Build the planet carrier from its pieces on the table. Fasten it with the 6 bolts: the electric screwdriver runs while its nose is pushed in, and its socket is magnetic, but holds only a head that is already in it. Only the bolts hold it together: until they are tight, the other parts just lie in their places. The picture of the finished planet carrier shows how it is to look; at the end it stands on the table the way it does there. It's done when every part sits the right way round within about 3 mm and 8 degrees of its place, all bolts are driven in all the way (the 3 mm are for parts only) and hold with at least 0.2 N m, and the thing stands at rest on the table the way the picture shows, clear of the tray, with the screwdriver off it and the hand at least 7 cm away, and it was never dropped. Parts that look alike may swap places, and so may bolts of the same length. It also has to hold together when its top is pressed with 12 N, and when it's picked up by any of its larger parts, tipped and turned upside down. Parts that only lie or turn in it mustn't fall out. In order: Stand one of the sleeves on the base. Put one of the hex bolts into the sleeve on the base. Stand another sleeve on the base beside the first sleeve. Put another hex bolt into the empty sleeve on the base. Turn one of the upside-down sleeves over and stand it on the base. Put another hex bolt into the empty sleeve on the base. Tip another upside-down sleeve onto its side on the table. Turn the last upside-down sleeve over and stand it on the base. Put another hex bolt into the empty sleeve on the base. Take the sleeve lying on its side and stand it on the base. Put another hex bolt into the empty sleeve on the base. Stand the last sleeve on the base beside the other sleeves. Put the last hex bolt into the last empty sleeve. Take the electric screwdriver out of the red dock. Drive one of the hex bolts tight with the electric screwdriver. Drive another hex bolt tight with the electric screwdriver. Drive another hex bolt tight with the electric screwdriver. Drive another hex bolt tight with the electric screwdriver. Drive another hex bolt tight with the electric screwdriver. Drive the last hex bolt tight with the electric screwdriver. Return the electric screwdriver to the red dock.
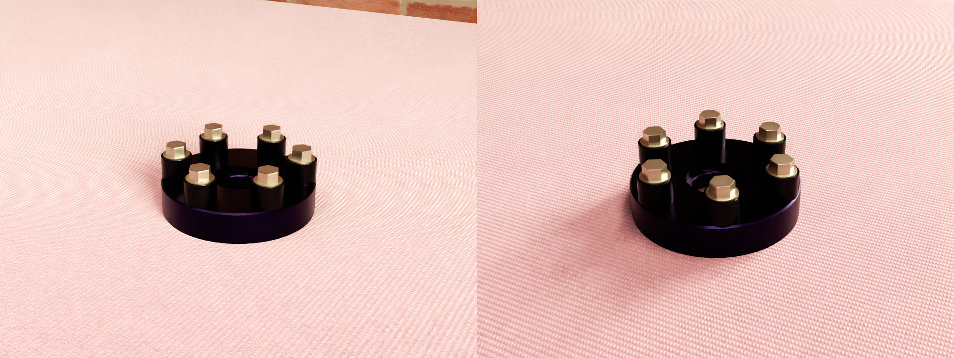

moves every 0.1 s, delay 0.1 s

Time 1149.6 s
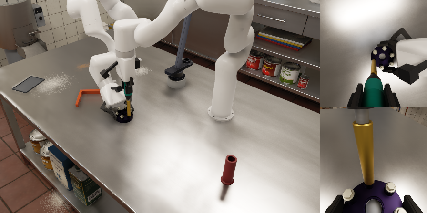C537 R464708522554551433422500437083e425587608 L470668516498600501453498588033e571572526

L503507499
hold
hold
hold
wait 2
Le496499517
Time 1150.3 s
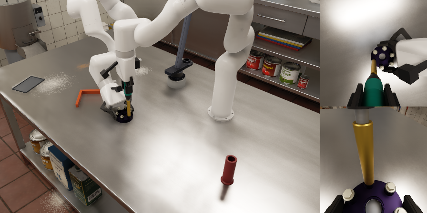C537 R464708522554551433422500437083e425587608 L470668516498600501453498588033e571572526

hold
hold
hold
hold
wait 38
R499501500 L504501499
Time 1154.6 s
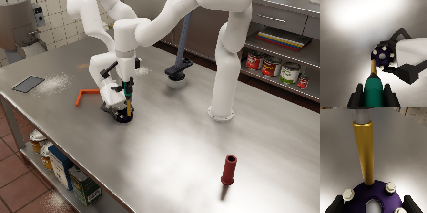C537 R464708522554551433422500437083e425587608 L470668517498600501453498588033e571571530

R499503499 L504493499
L504483500
L504474502
L503475511
L504490523
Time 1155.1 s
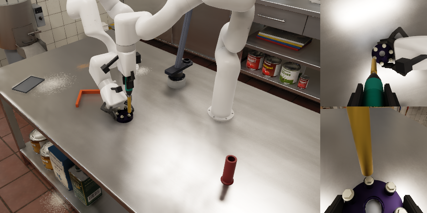C537 R464709522555551433423500437083e425587607 L472660517499600500453499588032e574571531

L503499524
L502500515
L500499507
hold
R499501500
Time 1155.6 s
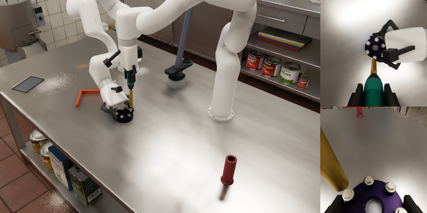C537 R464709522555551433423500437083e425587607 L473660526500600500453500588032e576571531

R499500501
hold
R499499501
hold
hold
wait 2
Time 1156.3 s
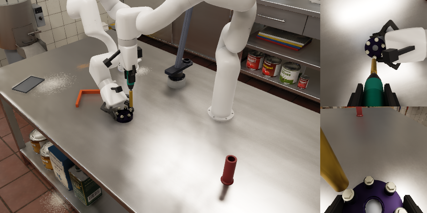C537 R464709522554551433422500437083e425587608 L473660526500600500453500588032e576571531

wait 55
L500500500
L498504500
L497508500
L498509500
L498506500
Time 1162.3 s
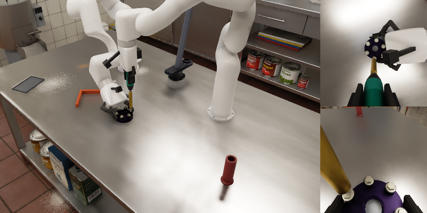C537 R464709522554551433422500437083e425587608 L472662526500600500453500588032e575571531

L499503500
L500502500
L500501500
hold
L500500499
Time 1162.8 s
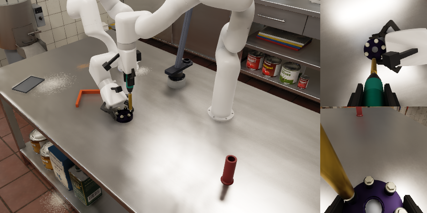C537 R464709522554551433422500437083e425587608 L472664525500600500453500588032e573571531

hold
L501500499
hold
hold
hold
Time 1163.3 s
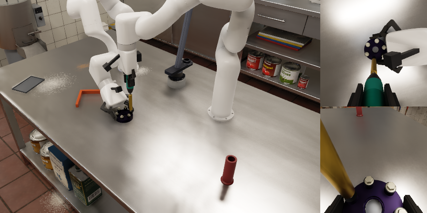C537 R464709522554551433422500437083e425587608 L472665525500600500453500588032e574571531

hold
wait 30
L501502500
L501505500
L501507500
L502507501
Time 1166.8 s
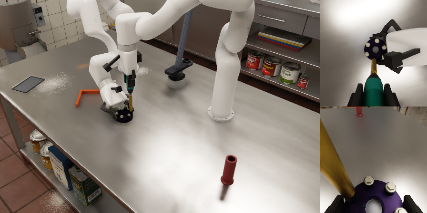C537 R464709522554551434422500437083e425587608 L472665525499600500453500588032e573571531

L503507501
L503507501
hold
L503507500
hold
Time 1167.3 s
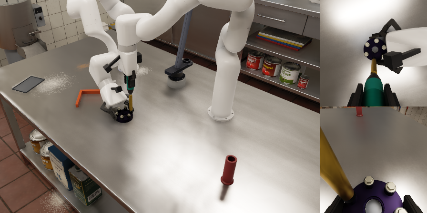C537 R464709522554551433422500437083e425587608 L472666526499600500452499588032e574571531

L504507500
hold
L504507500
L503508500
hold
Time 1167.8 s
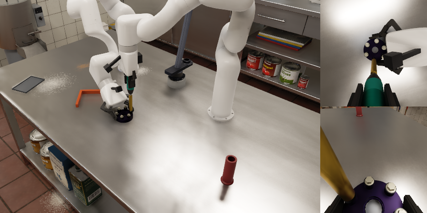C537 R464708522554551433422500437083e425587608 L472666526498600500453499588032e574571531

hold
L503507500
L503508500
hold
hold
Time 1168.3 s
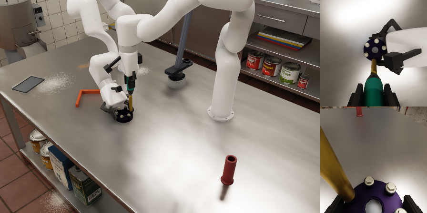C537 R464708522554551433422500437083e425587608 L472667526498600500453499588032e574571531

L503508500
hold
hold
hold
L504508500
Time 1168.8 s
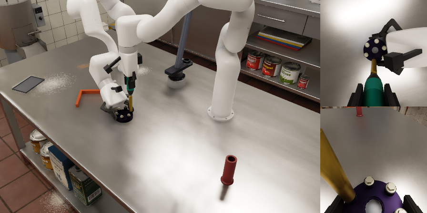C537 R464708522554551433422500437083e425587608 L472667526499600500453499588032e574571531

hold
hold
L503508500
hold
R500500499
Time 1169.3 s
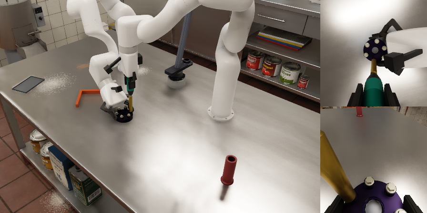C537 R464708522554551433422500437083e425587608 L472668526498600501452499588033e574571531

L504508500
hold
hold
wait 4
Le497500507
hold
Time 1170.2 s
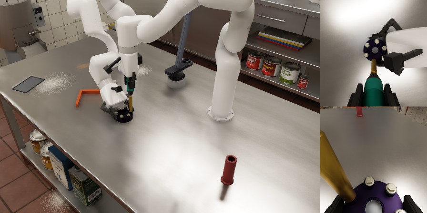C537 R464708522554551434423500437083e425587608 L472668526498600500453499588033e573571531

hold
hold
hold
hold
hold
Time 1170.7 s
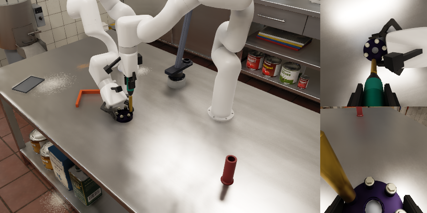C537 R464708522554551434423500437083e425587608 L472668526498600500453499588033e573571533

hold
hold
hold
hold
hold
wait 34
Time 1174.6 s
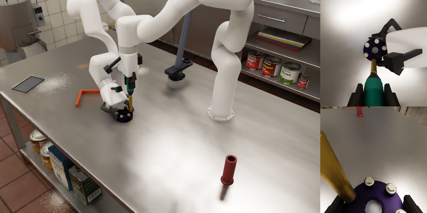C537 R464708522554551434423500437083e425587608 L472668526498600500453499588033e573571533

hold
hold
hold
hold
hold
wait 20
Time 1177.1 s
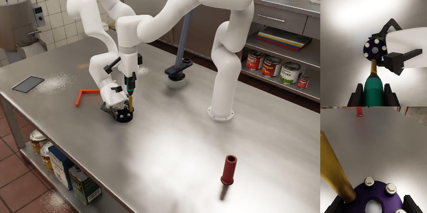C537 R464708522554551434423500437083e425587608 L472668526498600500453499588033e573571533

hold
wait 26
L503508500
R500501500 L501505500
R500502500 L500502501
L500499501
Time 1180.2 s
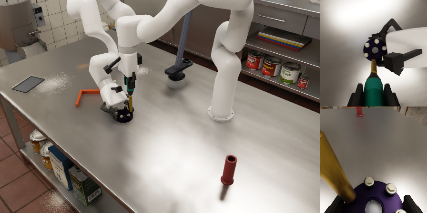C537 R464708522554551434423500437083e425587608 L472668526499600500453499588033e573571533

L501497500
L501495500
L501492500
L500489500
R499503501 L499486501
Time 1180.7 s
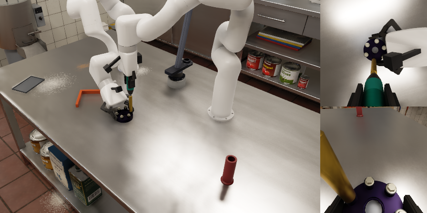C537 R464708522554551433423500437083e425587608 L472667526499600500453500588033e573571533

L498485501
R497503501501501501506 L498485501
R496501502 L498486501
L497486501
R497501501500500500500 L497485501
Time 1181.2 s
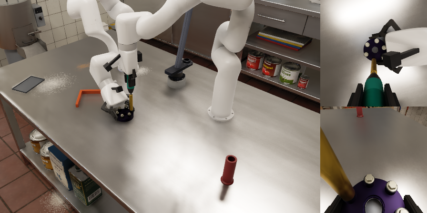C537 R465708522554551434423500437083e426587608 L472665526500600500453500588033e574571533

R498503500500500500514 L498485500
L497484501
R500500501500499501500 L497488501
R499497502500495501500 L498496502500500499500
R498497503500490500500 L497499503
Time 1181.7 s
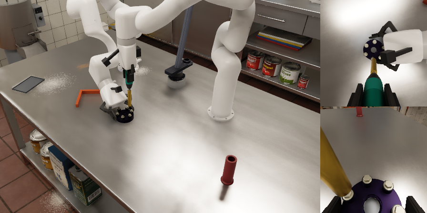C537 R464708522555551434423500437089e425587608 L471659526499600500453500588033e575571534

R496497502500485500500 L495498503500500499500
R496498502500482500500 L496499503
R495498500500481500500 L496501503501500499500
R496499501500481499500 L495500503
R497498500500480499500 L495500503
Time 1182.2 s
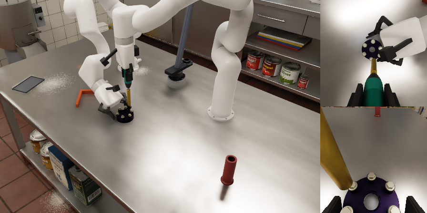C537 R462707523569552450441500419089e423588608 L469659527501600501453500588033e572571533

R497499500500480500500 L495500504500500499500
R497499499500480500500 L496501504
R498500499500480500500 L497501504
R498500498500480500500 L496499503
R500499499500480500500 L497499503501500500500
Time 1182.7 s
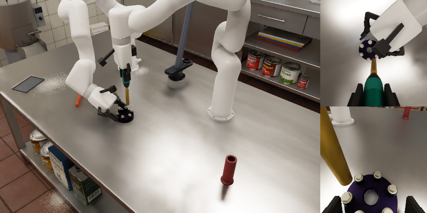C537 R460707522583551477473500404089e419594603 L467660529503600501453500588033e569572533

R499500499501481500500 L497500502
R500501499500480500500 L497500501
R502501499500480500500 L498500501500500499500
R502501499500481500500 L498499501
R503501499500481500500 L498499501
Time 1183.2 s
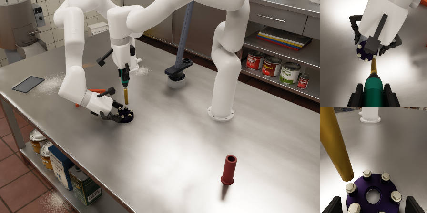C537 R460707522586551507508500400089e418602595 L466660530503600502453500588033e567572532

R504503501501481500500
R504502500501482500500
R505502500500484500500
R504502500500488500500
R503501500500493500500
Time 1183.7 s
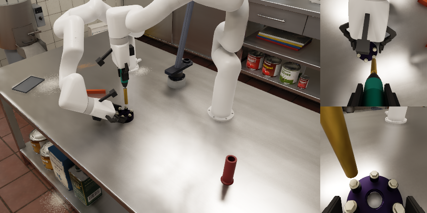C537 R462708522579552534539500408089e420612586 L465660530503600502453500588033e566572532

R501500500500497500500
hold
R501500500
R501500500500500500491
hold
hold
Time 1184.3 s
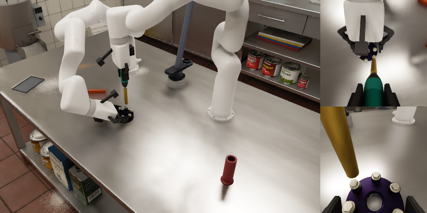C537 R463708522576551539545500411089e421614585 L465660530503600502453500588033e567572532

hold
hold
hold
hold
hold
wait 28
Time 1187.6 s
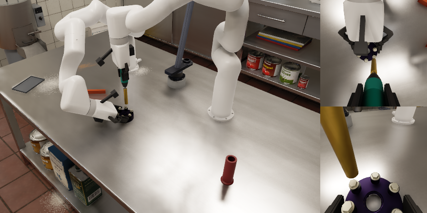C537 R463708522576552539545500411083e421614585 L465660530503600502453500588033e566572532

hold
hold
hold
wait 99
L499501500
L496505500
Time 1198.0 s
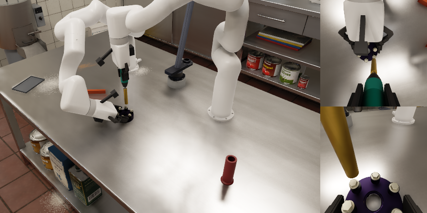C537 R463708522576552539545500411083e421614585 L465660530503600502453500588033e566572532

L495508500
L497507499
L499505499
L500504499
L500503500
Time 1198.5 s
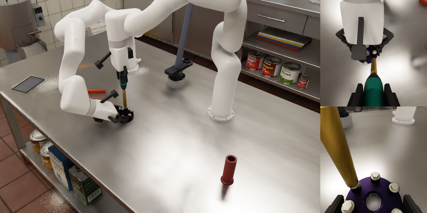C537 R463708522576552539545500411083e421614585 L464664530503600502453500588033e564572532

L501502500
L501503501
hold
L501503500
L502503500
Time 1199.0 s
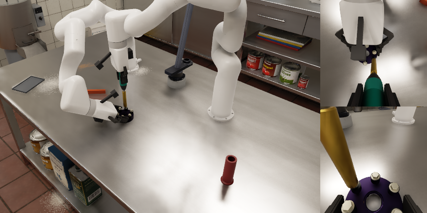C537 R463708522576552539545500411083e421614585 L464664530503600502453500588033e564572532

L503503499
hold
hold
L502503499
hold
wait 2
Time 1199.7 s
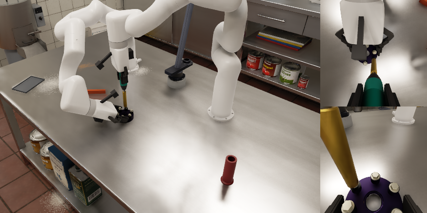C537 R463708522576552539545500411083e421614585 L464664530503600502453499588033e565572532

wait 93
R500500500500499500505
L501501500
L500499500
R501500501 L500497500
R501500501 L499494500
R501500501
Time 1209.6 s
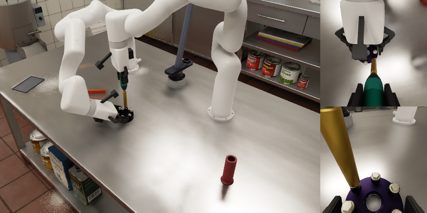C537 R463708522576551539546500411088e421614584 L464664530504600502453500588033e564572532

R501500500 L499495500
hold
R501500500500500500491 L500499500
hold
hold
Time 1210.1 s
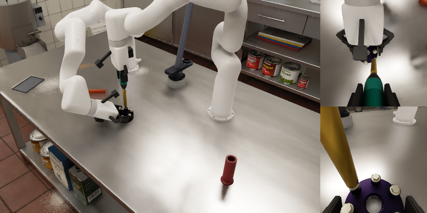C537 R464708522576551539546500411087e421614585 L464662530503600502453500588033e565572532

R499500500
hold
hold
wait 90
L500500501
L499502501
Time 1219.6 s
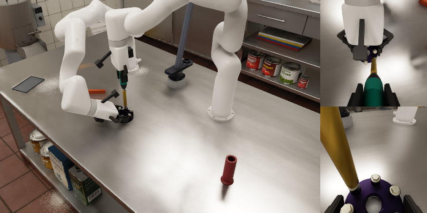C537 R464708522576551539546500411083e421614585 L464662530503600502453500588033e565572532

L499503502
L500502502
L500501501
L500501500
L499501500
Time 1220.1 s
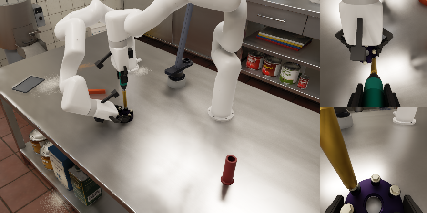C537 R464708522576551539546500411083e421614585 L464664531503600502453500588033e564572532

L500502500
hold
L502503500
hold
L503503500
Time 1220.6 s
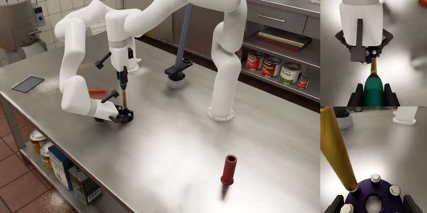C537 R464708522576551539546500411083e421614585 L464664531503600501453500588033e564572532

L503503499
hold
hold
L502503499
hold
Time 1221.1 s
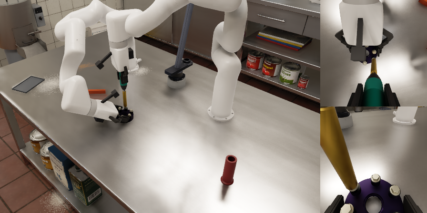C537 R464708522576551539546500411083e421614585 L464664531503600502453499588033e565572532

hold
hold
hold
hold
hold
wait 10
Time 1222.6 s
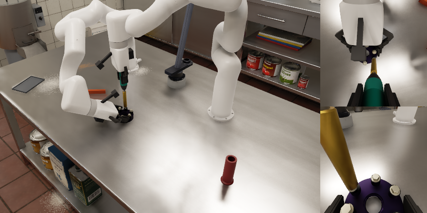C537 R464708522576551539546500411083e421614585 L464664530502600502453499588033e565572532

hold
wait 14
L501501499
L501498499
L499495499
L497493500
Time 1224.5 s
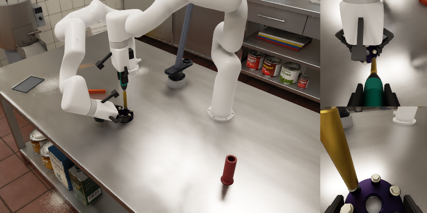C537 R464708522576551539546500411083e421614585 L464664530503600502453500588033e565572532

L496493501
hold
hold
hold
hold
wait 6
